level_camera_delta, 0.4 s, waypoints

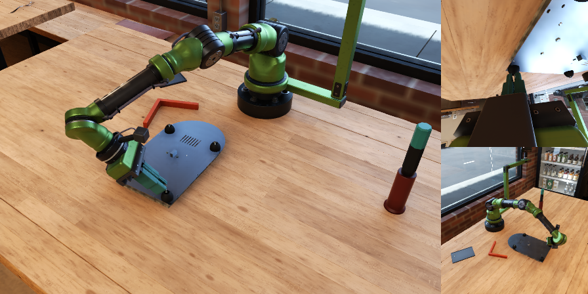R -140 656 665, 63 77 -2, 2 0 100, 6. Camera 720, 0 63 77, 100 0 0

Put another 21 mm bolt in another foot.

R500502499500500500494
